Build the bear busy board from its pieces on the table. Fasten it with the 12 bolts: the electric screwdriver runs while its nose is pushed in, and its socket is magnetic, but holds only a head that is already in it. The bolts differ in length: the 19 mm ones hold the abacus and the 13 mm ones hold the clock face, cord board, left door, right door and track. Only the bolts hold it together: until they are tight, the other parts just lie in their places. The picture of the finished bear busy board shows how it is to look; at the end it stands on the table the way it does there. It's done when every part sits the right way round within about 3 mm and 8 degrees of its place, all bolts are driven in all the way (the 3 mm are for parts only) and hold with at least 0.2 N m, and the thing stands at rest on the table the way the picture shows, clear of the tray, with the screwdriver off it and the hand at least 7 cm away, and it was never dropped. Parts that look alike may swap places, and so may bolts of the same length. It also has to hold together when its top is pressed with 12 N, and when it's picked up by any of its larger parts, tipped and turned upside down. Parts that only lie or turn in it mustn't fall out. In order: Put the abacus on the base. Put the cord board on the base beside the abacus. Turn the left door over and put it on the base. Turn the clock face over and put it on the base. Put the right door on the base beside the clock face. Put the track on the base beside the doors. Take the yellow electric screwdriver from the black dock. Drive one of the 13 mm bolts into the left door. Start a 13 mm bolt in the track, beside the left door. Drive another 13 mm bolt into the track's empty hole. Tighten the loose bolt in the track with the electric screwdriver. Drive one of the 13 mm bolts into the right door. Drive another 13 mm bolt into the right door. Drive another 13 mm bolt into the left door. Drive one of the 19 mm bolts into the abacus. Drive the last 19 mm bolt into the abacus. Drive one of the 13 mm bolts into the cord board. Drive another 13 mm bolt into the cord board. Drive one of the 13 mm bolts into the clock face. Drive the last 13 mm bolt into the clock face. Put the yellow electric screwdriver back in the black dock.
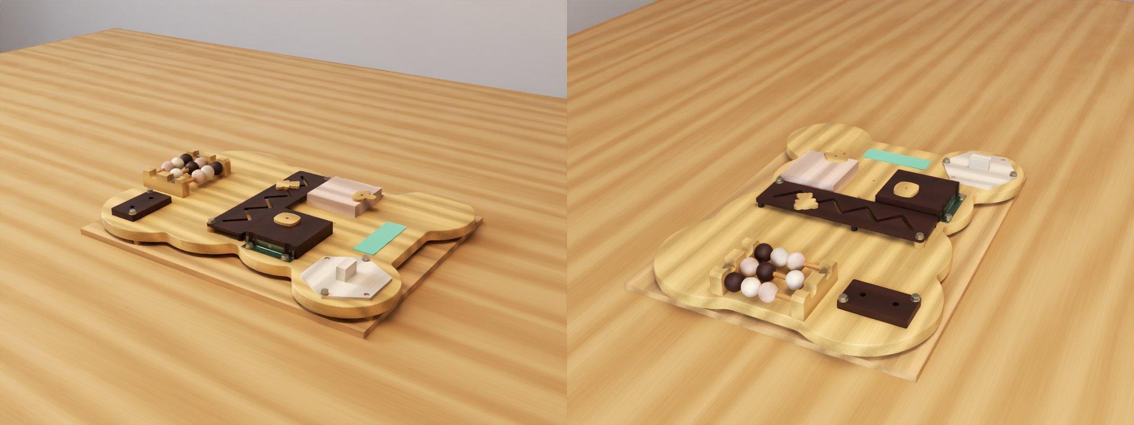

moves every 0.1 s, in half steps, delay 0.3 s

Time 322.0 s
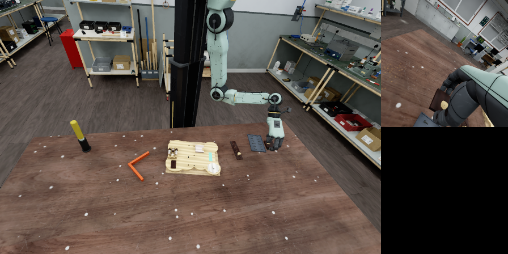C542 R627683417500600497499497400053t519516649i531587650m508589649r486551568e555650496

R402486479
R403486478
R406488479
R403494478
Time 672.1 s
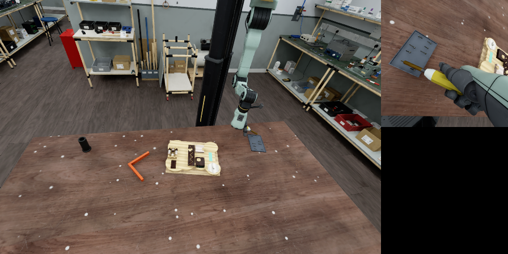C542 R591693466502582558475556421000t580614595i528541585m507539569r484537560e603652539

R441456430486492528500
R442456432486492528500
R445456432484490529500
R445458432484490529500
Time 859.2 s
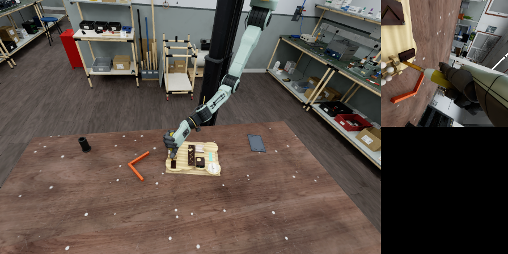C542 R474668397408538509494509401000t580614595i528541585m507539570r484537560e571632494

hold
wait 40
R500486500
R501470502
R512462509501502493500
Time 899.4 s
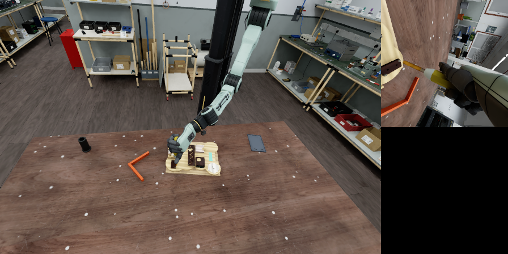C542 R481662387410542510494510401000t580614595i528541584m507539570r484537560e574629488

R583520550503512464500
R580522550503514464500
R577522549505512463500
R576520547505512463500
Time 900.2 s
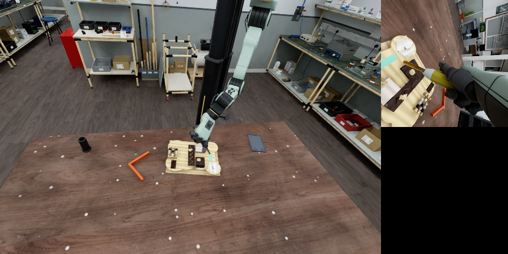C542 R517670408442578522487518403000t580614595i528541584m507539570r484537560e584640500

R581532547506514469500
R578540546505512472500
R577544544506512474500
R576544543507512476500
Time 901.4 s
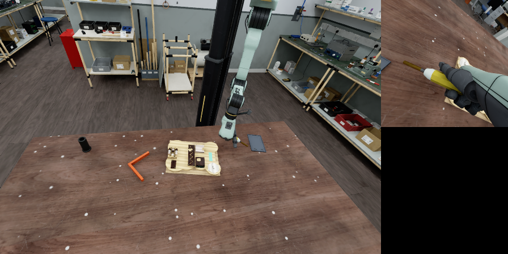C542 R572696437502592540480539410000t580614595i528541584m507539570r484537560e597649523

R507532505
R500520500
hold
hold
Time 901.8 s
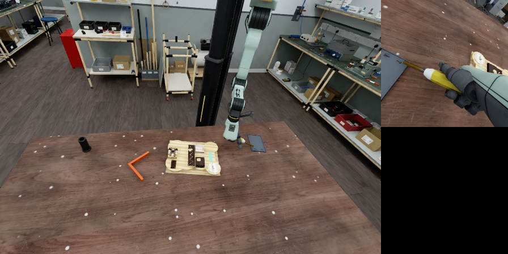C542 R580704442511590541480543412000t580614595i528541584m507539570r484537560e598650528

hold
hold
hold
hold
hold
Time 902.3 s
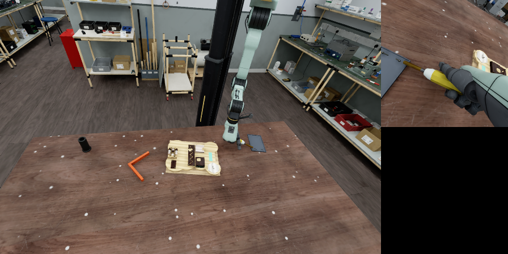C542 R580706442511590541480543412000t580614595i528541584m507539570r484537560e598650528

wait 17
R501498502
R504500503500502500500
R506504503
R510508501
R512508500499500498500
R509506500
R507506501
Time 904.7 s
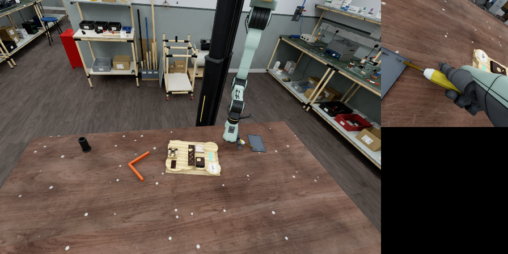C542 R581707443512590541479543412000t580614595i528541584m507539570r484537560e599651528

R507504501
R504502500
R504500500
R504500500
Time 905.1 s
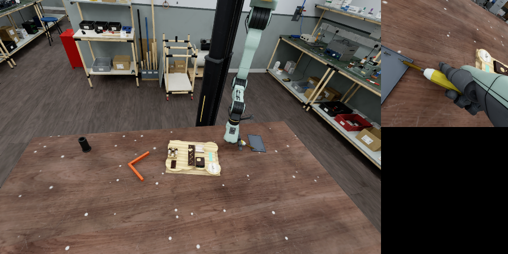C542 R583709443512590541480543412000t580614595i528541584m507539570r484537560e599651529

R506500499
R505498497
hold
hold
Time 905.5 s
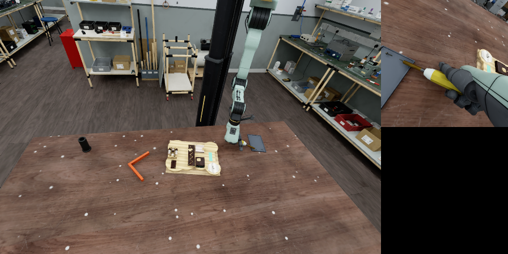C542 R584709442513590541480543412000t580614595i528541584m507539570r484537560e599651529

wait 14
R502500499
R504500495498498501500
R506498494
R508498493500498500500
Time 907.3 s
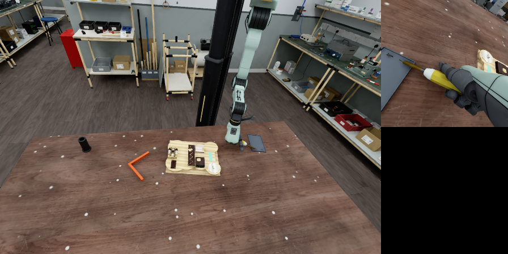C542 R585709442513590541480543412000t580614595i528541584m507539570r484537560e599651529

R508498493500496500500
R510498492501496502500
R513498491501496502500
R514498488498494501500
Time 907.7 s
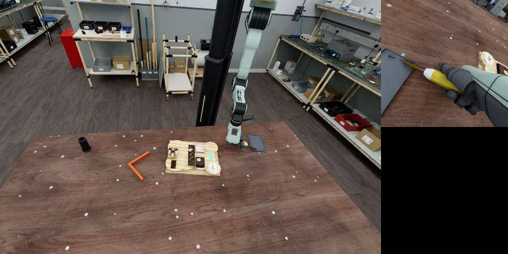C542 R586709441512590541482543411000t580614595i528541584m507539570r484537560e599650528

R516500487498494501500
R517500489500494500500
R515500490500494500500
R514500488500494500500
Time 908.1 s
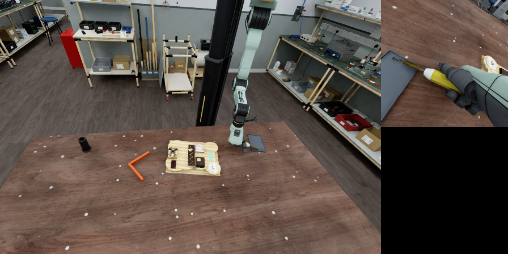C542 R590709438509590542485543411000t580614595i528541584m507539570r484537560e600650525

R517500489
R517500493498498501500
R514500497498498501500
R512498498
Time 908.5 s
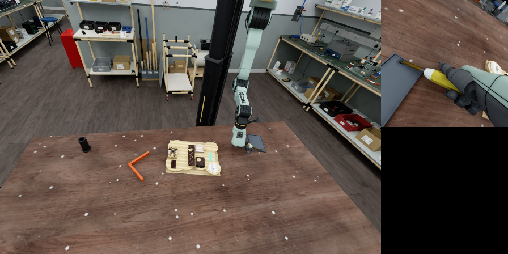C542 R593709436508590542489543410000t580614595i528541584m506539570r484537560e600650523

R511498499
R509500500
R507500501
hold
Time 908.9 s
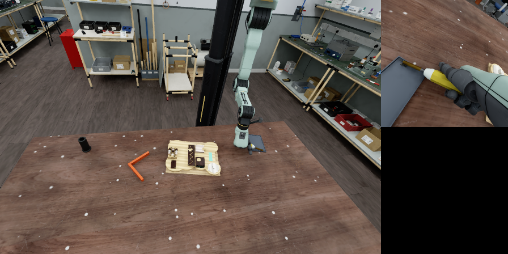C542 R596709435508590542490543410000t581614595i528541584m506538570r484537560e601650523

R503500501
hold
hold
hold
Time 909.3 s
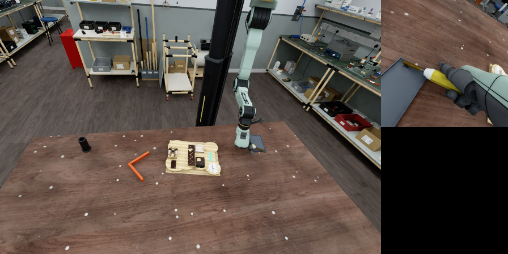C542 R597709435508590542490543410000t581614595i528541584m506539570r484537560e601650523

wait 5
R503498501
R503498505501502502500
R503498505501504502500
R504496503
R502494499
R502494499
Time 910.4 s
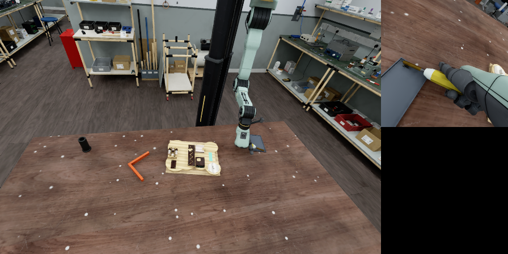C542 R597709436508590542489543410000t580614595i528541584m506539570r484537560e601650524

hold
hold
hold
R502500499
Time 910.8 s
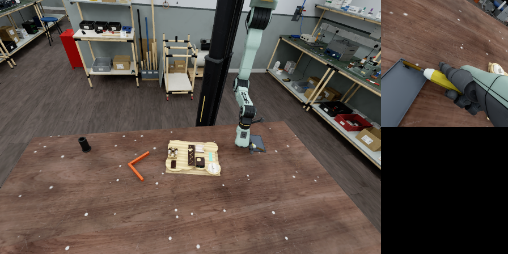C542 R597708436508590542488543410000t580614595i528541584m506539570r484537560e601650524

R500502500
R498502501
R496498500
R491492500
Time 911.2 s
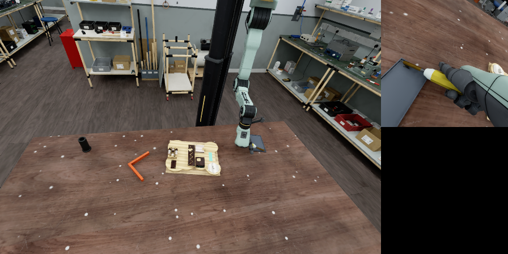C542 R597708436508590542488543410000t580614595i528541584m506539570r484537560e601650524

R488488500
R488488500
R489490501
R488490502
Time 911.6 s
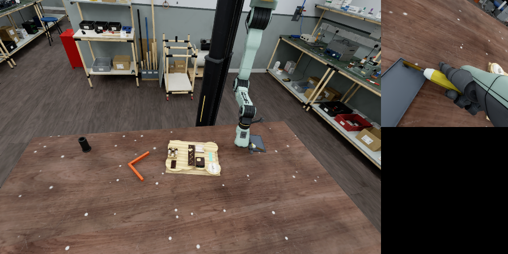C542 R596708436508590542488543410000t580614595i528541584m506539570r484537560e601650524

R489492501
R496496500
hold
hold
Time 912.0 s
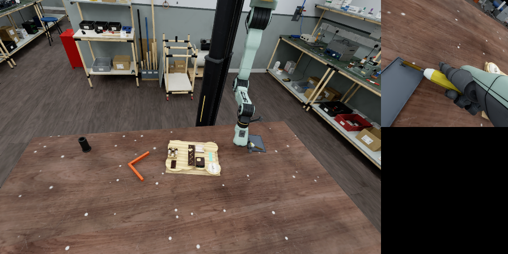C542 R593706436508590542488543410000t580614595i528541584m506539570r484537560e600650523

hold
hold
hold
hold
hold
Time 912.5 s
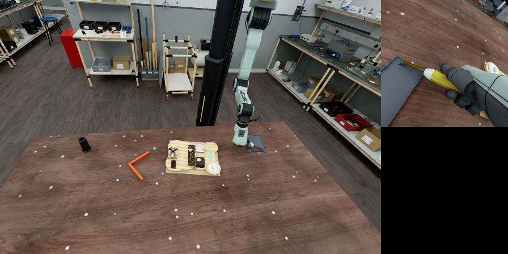C542 R593706436508590542488543411000t580614595i528541584m506539570r484537560e600650523

hold
hold
hold
hold
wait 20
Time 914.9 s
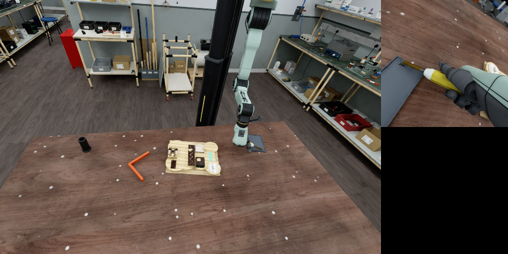C542 R593706436508590542488543411000t580614595i528541584m506539570r484537560e600650523

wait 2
R500496500
R497484499
R495466496497498499500
R483456482494490506500
R467456468489482513500
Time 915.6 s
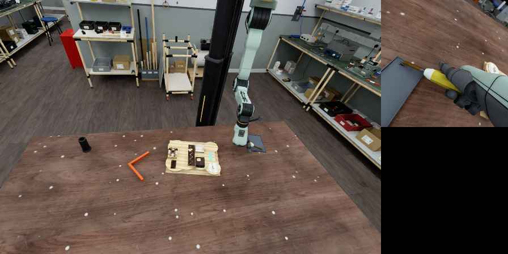C542 R593704436508590542488543411000t580614595i528541584m506539570r484537560e600650523

R456456458485478518500
R453452453484476520500
R452452451482474521500
R451454449481474520500
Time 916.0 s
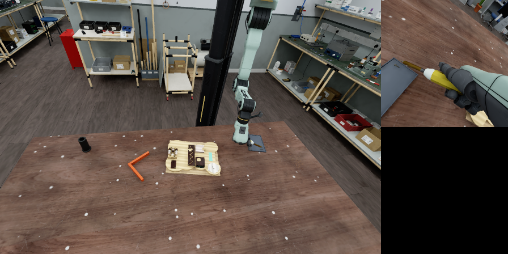C542 R586695429495593535496535406000t580614595i528541584m506539570r484537560e599649520

R450456450482474521500
R450458450482474521500
R451456452482474521500
R453454455482474521500
